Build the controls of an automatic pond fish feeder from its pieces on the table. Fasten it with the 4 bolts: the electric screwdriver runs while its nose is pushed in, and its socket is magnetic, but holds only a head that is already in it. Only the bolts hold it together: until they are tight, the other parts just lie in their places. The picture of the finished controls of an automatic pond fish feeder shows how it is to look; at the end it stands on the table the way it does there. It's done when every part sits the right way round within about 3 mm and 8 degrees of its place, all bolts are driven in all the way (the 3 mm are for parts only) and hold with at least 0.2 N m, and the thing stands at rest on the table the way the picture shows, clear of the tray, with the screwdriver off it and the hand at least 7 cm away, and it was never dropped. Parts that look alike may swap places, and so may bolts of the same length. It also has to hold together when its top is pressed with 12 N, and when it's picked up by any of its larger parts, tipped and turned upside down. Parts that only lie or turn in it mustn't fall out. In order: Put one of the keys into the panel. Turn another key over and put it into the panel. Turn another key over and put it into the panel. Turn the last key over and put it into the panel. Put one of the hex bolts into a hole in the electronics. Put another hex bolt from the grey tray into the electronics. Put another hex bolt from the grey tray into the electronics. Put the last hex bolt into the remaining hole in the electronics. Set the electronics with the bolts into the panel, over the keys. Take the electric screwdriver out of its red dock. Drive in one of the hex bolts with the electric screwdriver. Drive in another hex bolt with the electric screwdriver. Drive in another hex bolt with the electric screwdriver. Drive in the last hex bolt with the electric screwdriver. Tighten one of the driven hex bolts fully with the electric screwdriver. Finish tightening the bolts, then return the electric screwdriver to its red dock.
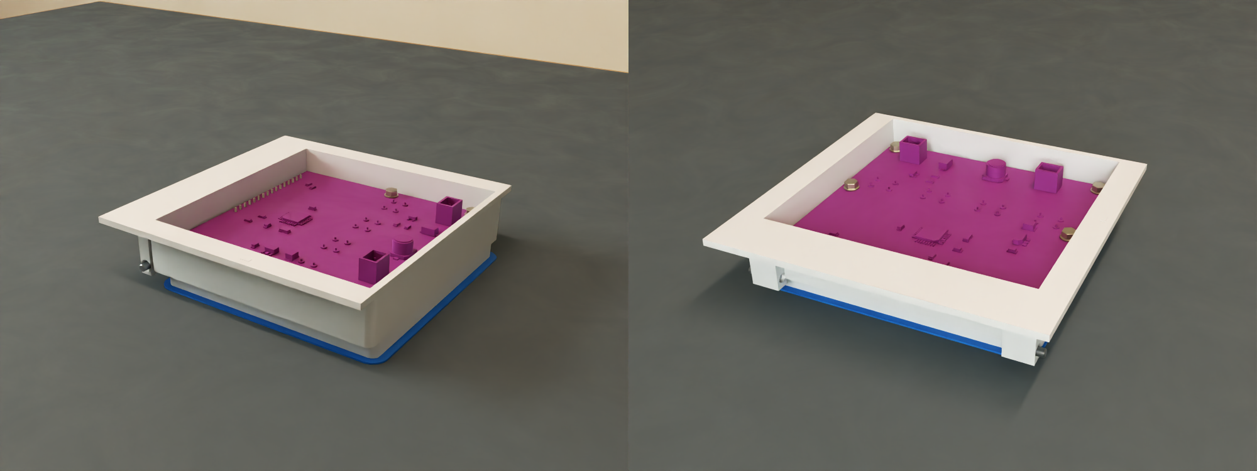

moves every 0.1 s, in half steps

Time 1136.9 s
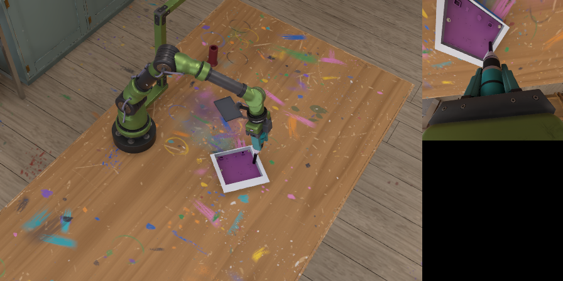C554 R566874520521597487553500585039e482791537

hold
R500506498500500500490
R500512498
hold
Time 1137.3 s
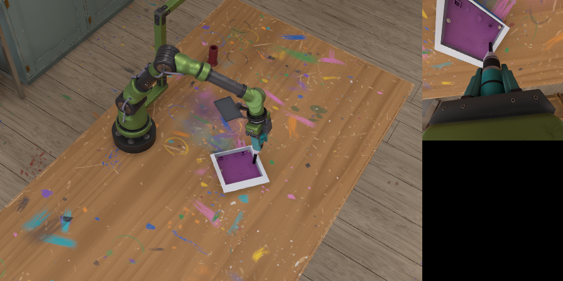C554 R566875520521597488552500586039e482791537

R500508500
hold
hold
R500502500
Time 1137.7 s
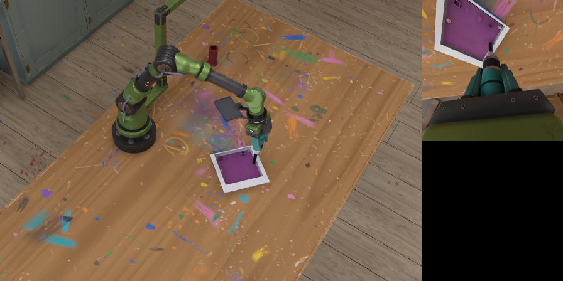C554 R566875520521597488552500585039e483791537

R500496500
R500496498
hold
R500506500
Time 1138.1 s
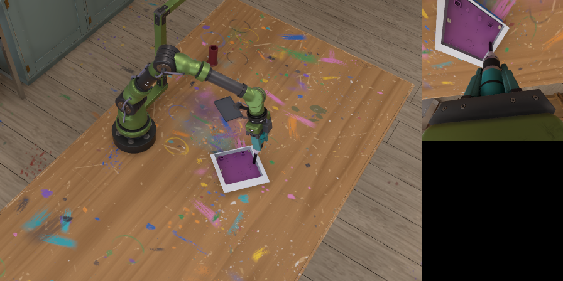C554 R566874520521597488552499585039e482791537

R500512500
R500512500
hold
hold
